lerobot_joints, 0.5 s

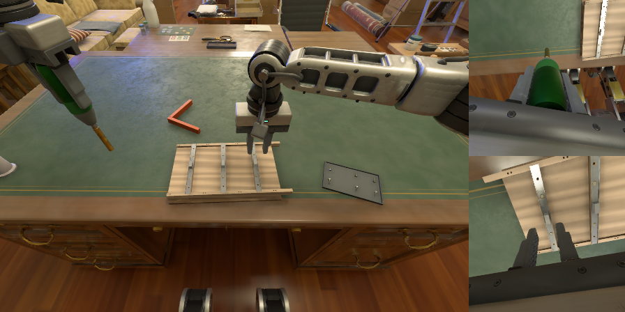R joints 85 24 -90 94 -95 88 -112, 444 -58 100, 0 0 -100, -4 100 0, 28. L joints 112 60 -94 104 -76 102 27, 417 286 262, 0 0 -100, -31 -95 0, 37. Torso joints 351. Base. Head 0 50. Camera 117 0 459, 64 0 -77, 0 -100 0
{"right_j1.pos": 84.5, "right_j2.pos": 23.8, "right_j3.pos": -89.7, "right_j4.pos": 94.2, "right_j5.pos": -94.9, "right_j6.pos": 88.5, "right_j7.pos": -111.7, "right_grip.pos": 25, "left_j1.pos": 112.0, "left_j2.pos": 60.1, "left_j3.pos": -93.7, "left_j4.pos": 103.8, "left_j5.pos": -75.7, "left_j6.pos": 102.0, "left_j7.pos": 26.7, "left_grip.pos": 34, "t1.pos": 350.7, "forward.pos": 0.0, "left.pos": 0.0, "turn_left.pos": 0.0, "pan.pos": -0.1, "tilt.pos": 50.0}

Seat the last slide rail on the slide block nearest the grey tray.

{"right_j1.pos": 81.5, "right_j2.pos": 23.7, "right_j3.pos": -91.8, "right_j4.pos": 93.6, "right_j5.pos": -98.4, "right_j6.pos": 85.1, "right_j7.pos": -111.8, "right_grip.pos": 20, "left_j1.pos": 112.1, "left_j2.pos": 60.1, "left_j3.pos": -93.6, "left_j4.pos": 103.8, "left_j5.pos": -75.6, "left_j6.pos": 102.2, "left_j7.pos": 26.8, "left_grip.pos": 0, "t1.pos": 350.8, "forward.pos": 0.0, "left.pos": 0.0, "turn_left.pos": 0.0, "pan.pos": 0.0, "tilt.pos": 50.0}
